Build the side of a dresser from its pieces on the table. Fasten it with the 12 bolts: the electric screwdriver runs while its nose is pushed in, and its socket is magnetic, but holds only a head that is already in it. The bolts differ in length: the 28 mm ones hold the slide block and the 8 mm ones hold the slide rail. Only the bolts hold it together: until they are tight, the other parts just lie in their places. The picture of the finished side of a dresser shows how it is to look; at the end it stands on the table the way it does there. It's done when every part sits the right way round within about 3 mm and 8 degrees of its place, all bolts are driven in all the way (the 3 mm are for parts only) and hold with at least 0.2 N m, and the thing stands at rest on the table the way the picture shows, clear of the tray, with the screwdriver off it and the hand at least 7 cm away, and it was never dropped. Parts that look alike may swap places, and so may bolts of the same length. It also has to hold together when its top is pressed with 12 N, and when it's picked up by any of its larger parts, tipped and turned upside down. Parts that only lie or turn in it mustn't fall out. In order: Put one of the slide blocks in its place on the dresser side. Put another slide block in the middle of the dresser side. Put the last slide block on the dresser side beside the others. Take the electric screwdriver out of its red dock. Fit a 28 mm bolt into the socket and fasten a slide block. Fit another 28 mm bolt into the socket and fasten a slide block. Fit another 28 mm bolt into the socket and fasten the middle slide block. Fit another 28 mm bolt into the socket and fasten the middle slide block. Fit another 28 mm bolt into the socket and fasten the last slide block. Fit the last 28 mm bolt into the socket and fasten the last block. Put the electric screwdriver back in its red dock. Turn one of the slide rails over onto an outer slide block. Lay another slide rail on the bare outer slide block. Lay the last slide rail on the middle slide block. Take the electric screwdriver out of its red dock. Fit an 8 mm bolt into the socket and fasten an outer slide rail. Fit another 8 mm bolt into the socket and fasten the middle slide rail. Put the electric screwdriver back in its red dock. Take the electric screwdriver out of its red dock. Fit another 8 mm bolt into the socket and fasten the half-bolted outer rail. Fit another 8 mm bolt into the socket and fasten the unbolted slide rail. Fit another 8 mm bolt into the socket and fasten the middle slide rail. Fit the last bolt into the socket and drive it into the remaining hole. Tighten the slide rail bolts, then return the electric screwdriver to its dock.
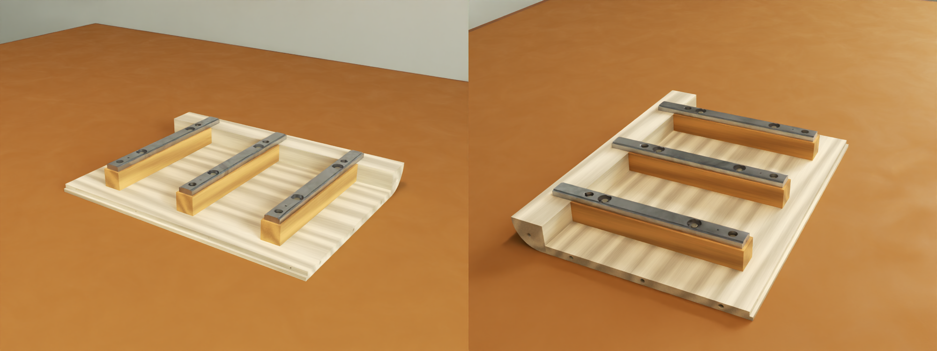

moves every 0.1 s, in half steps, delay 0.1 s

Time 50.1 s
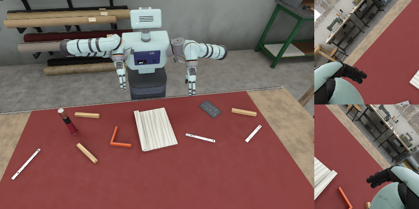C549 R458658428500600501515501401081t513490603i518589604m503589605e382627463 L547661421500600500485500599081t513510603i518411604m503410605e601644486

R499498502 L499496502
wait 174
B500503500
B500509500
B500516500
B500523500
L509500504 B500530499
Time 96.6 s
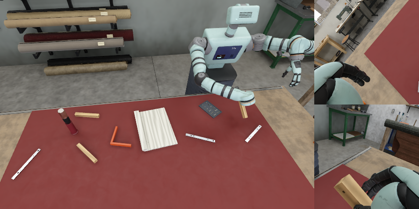C549 R646710446486585551596500527016t513527603i520555605m505556605e575678462 L694663441504600500490500600064t513500605i520424606m505421605e749644504

R484492486518532504500 L460520502499524478500t500495500i500504500m500505500
R486492487517532501500 L457522503498526475500t500498500i500500499m500501500
R486492487518532499500 L457524503499526473500t500489499i500505500m500504499
R486492487519530497500e480526511 L457526503496524474500t501477496i499511499m500510498
R485494489519530497500 L455526502495526476500t500501500i500501500m500501500
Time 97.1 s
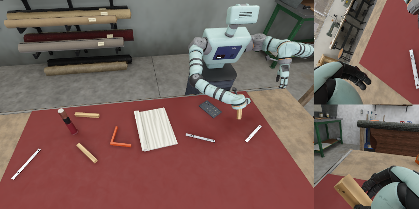C549 R643708442502574567600500496016t513527603i520555605m505556605e567682464 L684669441526597497512500599046t513489604i520430605m505430605e742646496

R485494489519532497500 L458524501495526476500m500498501
R483492488517532497500 L460524502494526475500i501495500
R483490490518530495500m500490495 L460524502491526476500e468532473
R481492489519530493500 L460524502491526476500t500502500
R483494488517532492500 L459524503488526477500
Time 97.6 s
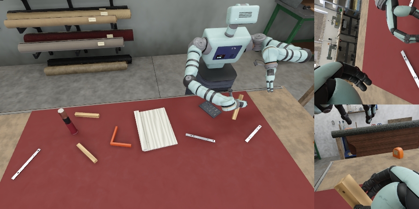C549 R639706438526561575595500467016t513527603i520555605m505555605e558688467 L674677441545588483536500593044t513489604i520432605m505432605e734651489

R484494491515532491500m500491496 L458526505488526479500
R484492491516532490500 L458528505488526479500
R485494489516530490500t502518494 L460528502486526478500
R485494489516530490500 L462528502486526478500
R484496491514532489500 L461528504485526480500
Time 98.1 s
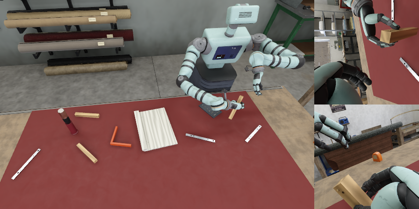C549 R636704434553546572581500441016t513527603i520555605m506555604e547693473 L662684440556573461558500582045t513490604i520432605m505432605e725659483

R485494493513532486500 L461526504482526481500
R488494492513532486500 L462526502481526483500
R488494492513532486500 L461526504481526483500
R488494492511530485500 L463528505481526483500
R489492491510530483500 L464526508481526485500
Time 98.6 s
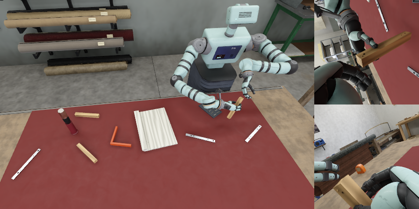C549 R632703431577530556559500419016t513527604i520555605m506555604e538699482 L651692440555554436576500565045t513490604i520432605m505432605e719667481

R489492491508532482500 L465526510478526486500
R490492493507532484500 L466528507477526487500
R489492495507532484500 L465528504479526488500
R490492493506530483500 L468528503478526490500
R490492493506528483500 L467528505475526491500
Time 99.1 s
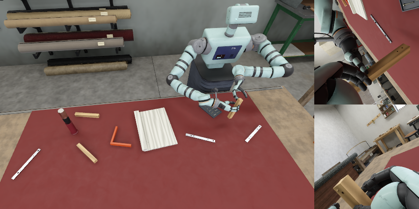C549 R629701427594512532533500405016t513527604i520555605m506555604e532704490 L641700440543532416589499545045t513490604i520432605m505432605e715672480

R494492495504524486500 L465528504475526491500
R497492497500518489500 L466526502475528491500
R498494499501510494500 L469526501477526492500e485494495
R498496504m499491497 L471524502480522495500
Rt503518493 L479516502484518497500
